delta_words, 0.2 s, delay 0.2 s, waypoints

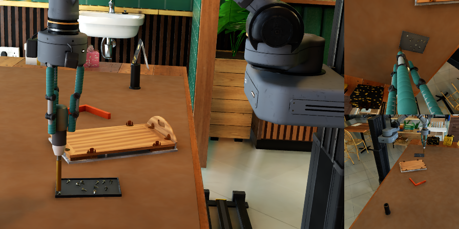R -222 360 1115, -3 100 -1, 41 2 91, 37. Base. Camera 528, 2 28 96, 100 -6 0

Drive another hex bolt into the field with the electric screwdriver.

R right 19 up 3 away 27 tipnear 10 cw 11 tipleft 5 close 17 B500500500
